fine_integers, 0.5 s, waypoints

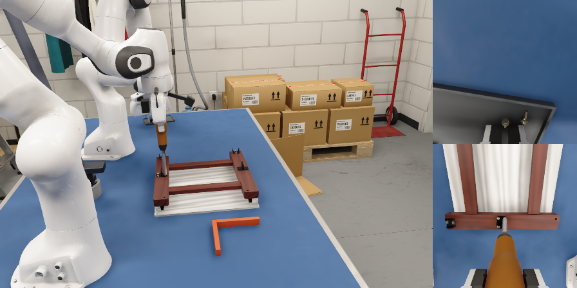R 267 -20 235, 2 0 -100, 0 -100 0, 35. L 187 708 15, 0 0 -100, -91 -41 0, 6. Camera 319 -1138 618, 9 92 -38, 99 -11 -3
26669,-1997,23480,31403,42,377,3524,18662,70771,1520,26316,-17119,9,619

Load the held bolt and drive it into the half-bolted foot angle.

26666,-2005,23484,31406,39,363,0,18667,70798,1506,26341,-17132,-16,809
